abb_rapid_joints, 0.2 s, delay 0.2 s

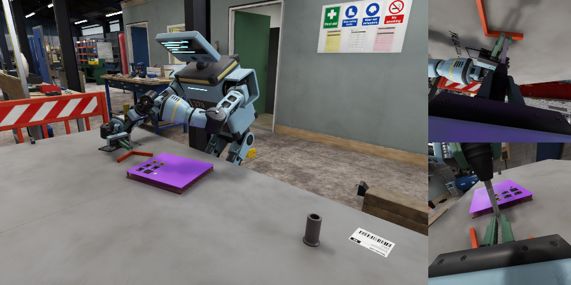R joints 82 14 -44 47 -62 77 -90, 615 -29 70, -12 96 -24, 99 12 0, 9. L joints 98 21 -59 86 79 -65 -16, 613 -17 183, 24 -68 -69, 95 33 0, 30. Torso joints 369. Base. Camera 1184 1174 523, -66 -68 -32, -71 70 0
T_ROB_R: MoveAbsJ [82.4,14.1,-44.2,47.5,-62.0,76.9,-90.1], vmax, fine, tool0;
T_ROB_R: g_MoveTo 9.4;
T_ROB_L: MoveAbsJ [97.7,21.3,-58.8,86.2,78.9,-65.3,-16.4], vmax, fine, tool0;
T_ROB_L: g_MoveTo 29.9;
Set_torso [369.3];
Set_base [0.0,0.0,0.0];

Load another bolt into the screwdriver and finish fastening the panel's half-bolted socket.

T_ROB_R: MoveAbsJ [82.3,14.6,-44.1,48.0,-61.9,77.1,-89.9], vmax, fine, tool0;
T_ROB_R: g_MoveTo 9.7;
T_ROB_L: MoveAbsJ [97.8,21.3,-58.7,86.3,79.0,-65.3,-16.2], vmax, fine, tool0;
T_ROB_L: g_MoveTo 0.3;
Set_base [-0.1,0.2,0.0];
